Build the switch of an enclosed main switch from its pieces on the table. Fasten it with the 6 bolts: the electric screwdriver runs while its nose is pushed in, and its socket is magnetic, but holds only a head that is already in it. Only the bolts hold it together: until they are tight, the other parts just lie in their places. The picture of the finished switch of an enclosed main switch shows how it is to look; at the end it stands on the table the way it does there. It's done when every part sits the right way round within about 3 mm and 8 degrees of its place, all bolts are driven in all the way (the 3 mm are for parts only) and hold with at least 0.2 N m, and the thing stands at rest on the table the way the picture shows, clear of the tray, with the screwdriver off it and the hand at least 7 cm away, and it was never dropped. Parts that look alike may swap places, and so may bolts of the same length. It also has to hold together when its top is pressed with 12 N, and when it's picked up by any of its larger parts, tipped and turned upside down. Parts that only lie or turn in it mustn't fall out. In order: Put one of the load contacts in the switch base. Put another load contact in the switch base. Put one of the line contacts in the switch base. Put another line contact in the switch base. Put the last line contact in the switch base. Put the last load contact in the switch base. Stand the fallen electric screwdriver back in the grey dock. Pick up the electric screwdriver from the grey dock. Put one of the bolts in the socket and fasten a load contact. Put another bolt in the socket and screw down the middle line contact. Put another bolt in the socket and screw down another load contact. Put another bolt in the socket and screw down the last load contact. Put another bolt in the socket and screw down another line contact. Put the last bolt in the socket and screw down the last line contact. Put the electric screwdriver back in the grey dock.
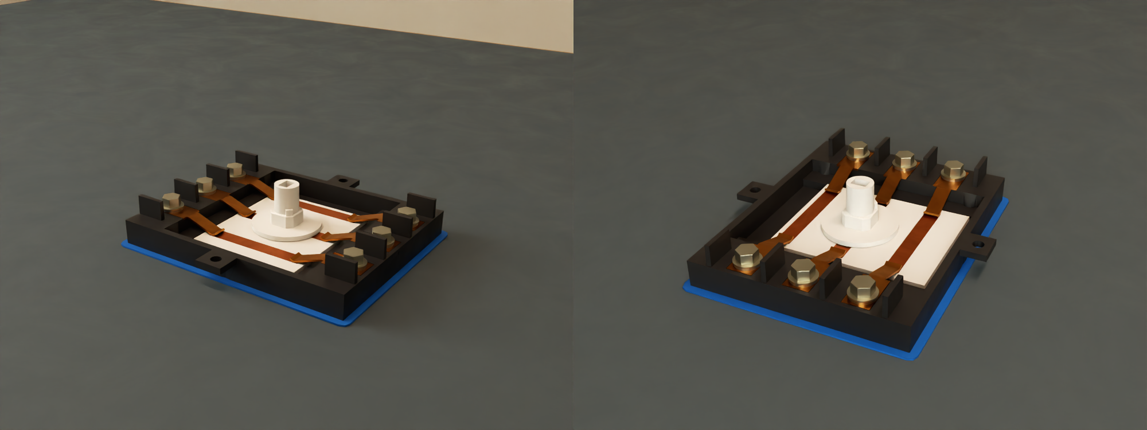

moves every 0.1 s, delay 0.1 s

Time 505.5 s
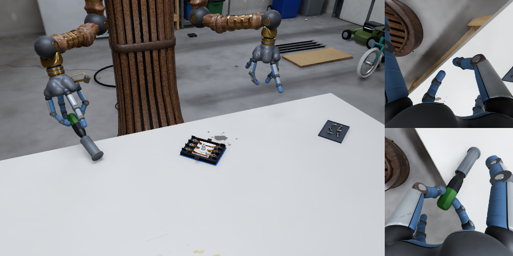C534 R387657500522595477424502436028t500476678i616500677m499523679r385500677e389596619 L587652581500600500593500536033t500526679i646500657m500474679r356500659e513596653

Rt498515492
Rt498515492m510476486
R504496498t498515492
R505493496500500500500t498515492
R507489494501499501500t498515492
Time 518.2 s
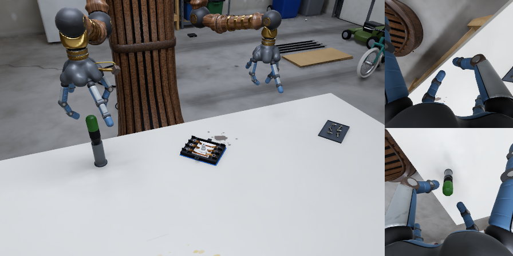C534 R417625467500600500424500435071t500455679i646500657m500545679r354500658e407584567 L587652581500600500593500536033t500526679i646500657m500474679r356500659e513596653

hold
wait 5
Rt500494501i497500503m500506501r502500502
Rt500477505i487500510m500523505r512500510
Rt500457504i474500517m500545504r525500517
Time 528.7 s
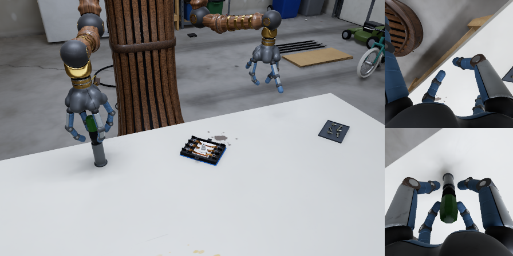C534 R417651467503600499564497423066t500458679i543500679m500543679r457500679e397587571 L587652581500600500593500536033t500526679i646500657m500474679r356500659e513596653

R500505501
R500503501
R500502501
hold
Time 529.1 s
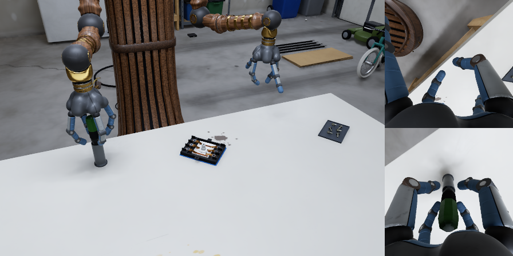C534 R417653467503600498564497423066t500458679i543500679m500543679r457500679e397587572 L587652581500600500593500536033t500526679i646500657m500474679r356500659e513596653

R499499501t500503500i497500500m500497500r504500500
Rt500505500i495500500m500495500r506500500
Rt500505500m500495500
Rt500505500i495500500m500495500r506500500
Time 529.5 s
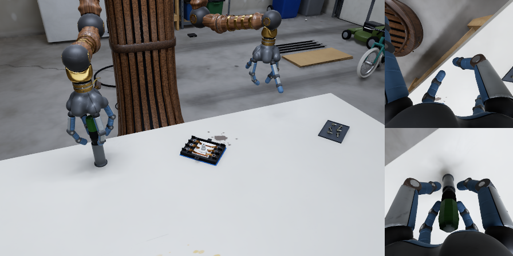C534 R417653467503600498564497423058t500462679i539500679m500539679r462500679e397587572 L587652581500600500593500536033t500526679i646500657m500474679r356500659e513596653

Rt500505500i495500500m500495500r506500500
Rt500505500i495500500m500495500r506500500
Rt500505500i495500500m500495500r506500500
Rt500505500i495500500m500494500r506500500
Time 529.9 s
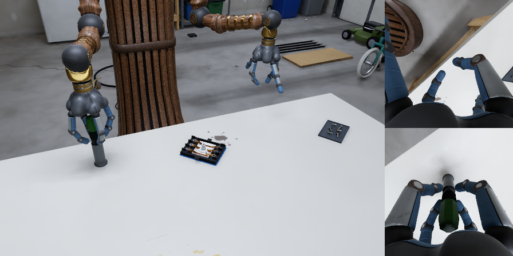C534 R417653467503600498564497423046t500468679i534500679m500534679r468500679e397587572 L587652581500600500593500536033t500526679i646500657m500474679r356500659e513596653

Rt500505500i495500500m500494500r506500500
Rt500505500i495500500m500494500r506500500
Rt500505500i495500500m500494500r506500500
Rt500505500i495500500m500494500r506500500
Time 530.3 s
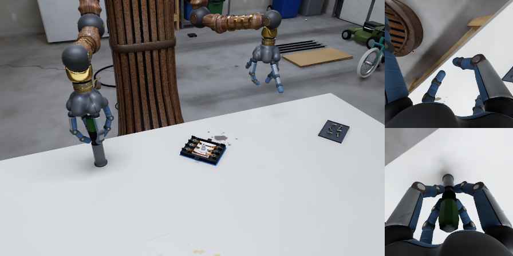C534 R417653467503600498564497423034t500474679i528500679m500527679r475500680e397587572 L587652581500600500593500536033t500526679i646500657m500474679r356500659e513596653

Rt500501500i494500500m500494500r502500499
Rt500502499i498500499m500497499r504500498
Rt500512494i484500491m500483491r518500490
Rt500522487i470500481m500470480r532500480
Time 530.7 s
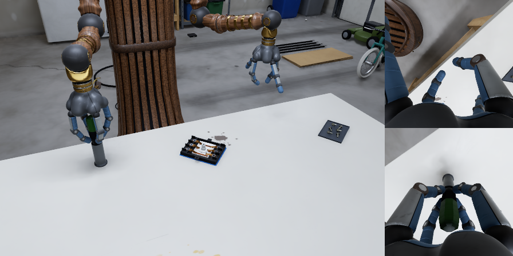C534 R417652467503600498564497423030t500475679i526500679m500524680r476500680e397587572 L587652581500600500593500536033t500526679i646500657m500474679r356500659e513596653

Rt500528482i462500473m500461472r541500471
Rt500527483i463500475m500462473r540500472
Rm500463474r539500473
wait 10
R500496501
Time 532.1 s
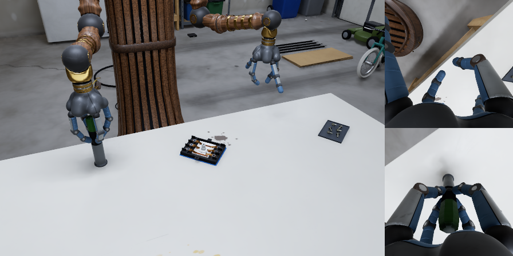C534 R417653467503600498564497423027t500477678i524500678m500523678r477500679e397587572 L587652581500600500593500536033t500526679i646500657m500474679r356500659e513596653

R500493501
R500488501
R499483502
R499477501
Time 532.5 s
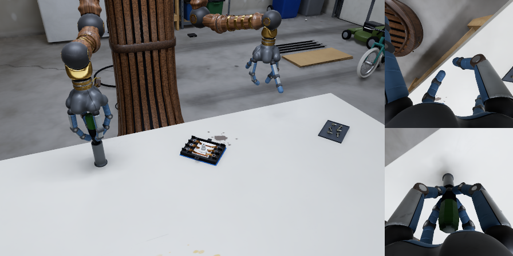C534 R417648467503600498564497423027t500477678i524500678m500523678r477500679e397587572 L587652581500600500593500536033t500526679i646500657m500474679r356500659e513596653

R499473500501500501500
R500468499
R501463498501500501500
R501462499501500502500m499462474
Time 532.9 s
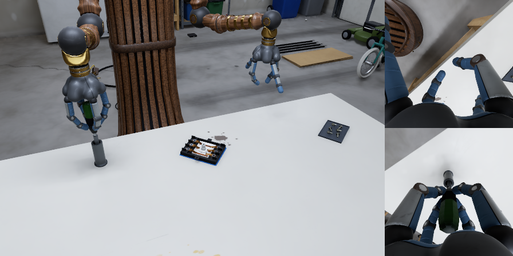C534 R417635467502600499564498423027t500477678i524500678m500523678r477500679e397586569 L587652581500600500593500536033t500526679i646500657m500474679r356500659e513596653

R500465500501500502500
R500474501501500501500
R500484502i464500476
R500492501
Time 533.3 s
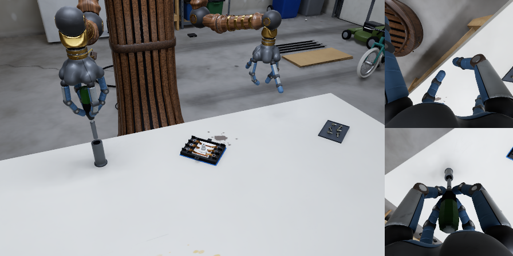C534 R417624467500600500564500423027t500477678i524500678m500523679r477500679e398584565 L587652581500600500593500536033t500526679i646500657m500474679r356500659e513596653

Rr538499474
hold
hold
hold
hold
hold
hold
Rm499462473
hold
hold
hold
hold
Ri464499476
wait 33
R499493502e502494498 L500495501e501495498
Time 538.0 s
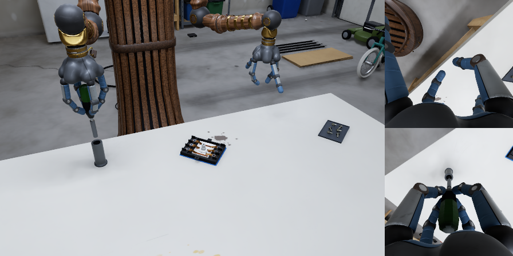C534 R417624467500600500564500423027t500476678i524500678m500523678r477500679e398584565 L587652581500600500593500536033t500526679i646500657m500474679r356500659e513596653

R499485502e502486498 L500487501e501487498
R500479501e501479497 L499480501e501480497
R500477501e500476497 L499477502e501477497
R500478501e500478497 L500479501e501479497
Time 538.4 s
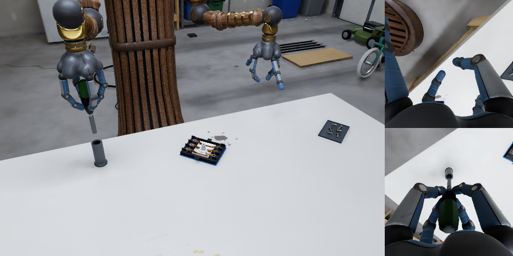C534 R417617467500600500564500423027t500476678i524500678m500523678r477500679e398576565 L587645581500600500593500536033t500526679i646500657m500474679r356500659e513589654

R500484501r538499474e501484497 L500486501e501485497
Rt499527483
Rt499527483
Rt499527483
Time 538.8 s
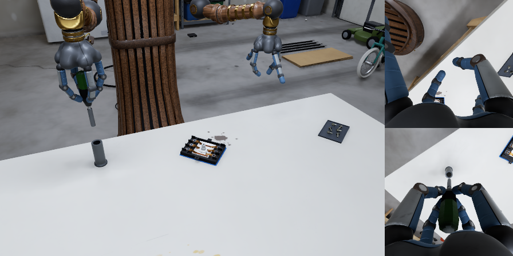C534 R417612467500600500564500423027t500476678i524500678m500523678r477500679e398572565 L587641581500600500593500536033t500526679i646500657m500474679r356500659e513585654

Rt499527483
Rt499527483
Rt499527483
Rt499527483
Rt499527483i465498477
Rt499527483
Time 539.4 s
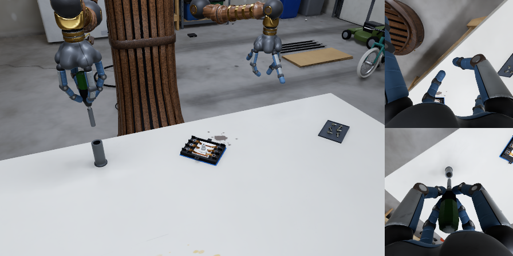C534 R417612467500600500564500423027t500476678i524500678m500523678r477500679e398573565 L587641581500600500593500536033t500526679i646500657m500474679r356500659e513585654

Rt499527483 B501501500
Rt499527483 B506505500
Rt499527483 B514513501
R502498500t499527483 B522521501
Rt499527483 L504502499 B530528501
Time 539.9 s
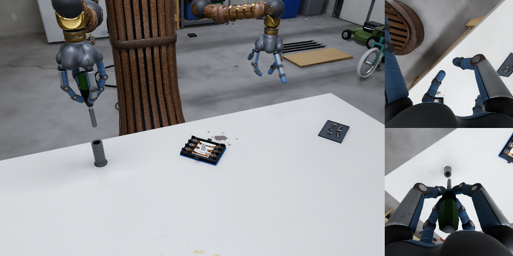C534 R421612464501600500564499423027t500476678i524500678m500523678r477500679e405572561 L591640579501600500593499536033t500526679i646500657m500474679r356500659e520585650

Rt499527483 B537533501
Rt499527483 B542537502
Rt499527483 B544540502
Rt499527483 B544541502
